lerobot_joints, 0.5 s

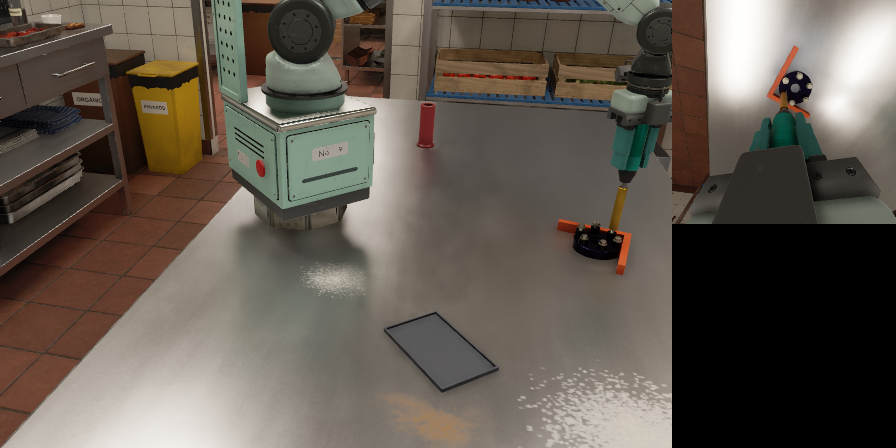R joints 34 55 -19 75 20 53 51, 418 -447 934, 0 0 -100, -95 32 0, 33. Camera -540 -1012 1318, 47 76 -46, 85 -53 0
{"j1.pos": 34.0, "j2.pos": 54.6, "j3.pos": -19.2, "j4.pos": 75.5, "j5.pos": 19.7, "j6.pos": 53.4, "j7.pos": 51.0, "grip.pos": 35}

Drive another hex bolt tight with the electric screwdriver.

{"j1.pos": 34.1, "j2.pos": 55.5, "j3.pos": -19.1, "j4.pos": 75.1, "j5.pos": 19.9, "j6.pos": 52.8, "j7.pos": 51.0, "grip.pos": 24}
